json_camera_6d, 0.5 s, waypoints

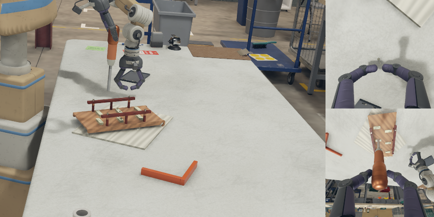R -159 -236 1709, 31 80 51, -34 -41 84, 29, tips 0 -24 145, 0 21 146. L -134 -73 2130, -9 93 36, -95 2 -30, 9, tips 0 13 130, 0 -12 130. Base. Camera 739, 9 -93 -36
{"right": {"position": [-0.159, -0.236, 1.709], "rotation": [-0.888, 0.435, -0.149, -0.343, -0.411, 0.845], "gripper": 0.029, "thumb": [0.000, -0.024, 0.145], "index": [0.000, 0.021, 0.146]}, "left": {"position": [-0.134, -0.073, 2.130], "rotation": [0.285, 0.374, -0.883, -0.954, 0.024, -0.298], "gripper": 0.009, "thumb": [0.000, 0.013, 0.130], "index": [0.000, -0.012, 0.130]}, "base": [0.000, 0.000, 0.000]}

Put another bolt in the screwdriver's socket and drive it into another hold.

{"right": {"position": [-0.160, -0.237, 1.709], "rotation": [-0.888, 0.436, -0.146, -0.340, -0.410, 0.846], "gripper": 0.014, "thumb": [0.000, 0.000, 0.135], "index": [0.000, -0.012, 0.128]}, "left": {"position": [-0.136, -0.054, 2.138], "rotation": [0.287, 0.371, -0.883, -0.954, 0.024, -0.300], "gripper": 0.008, "thumb": [0.000, 0.013, 0.130], "index": [0.000, -0.012, 0.131]}, "base": [0.000, 0.000, 0.000]}
